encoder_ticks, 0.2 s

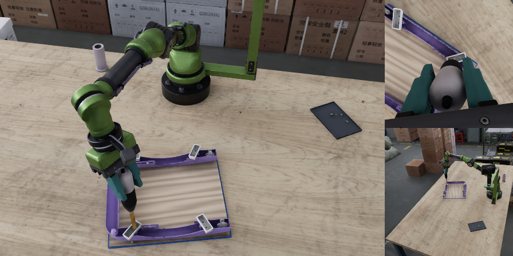R joints 1 54 -18 33 -4 109 75, 599 -7 221, 14 26 -95, 87 -50 -1, 36. Camera 1114 230 961, -69 -13 -71, -18 98 0
2061,2663,1844,2418,2003,3286,2898,36

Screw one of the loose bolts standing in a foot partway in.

2062,2662,1844,2417,2004,3287,2898,0
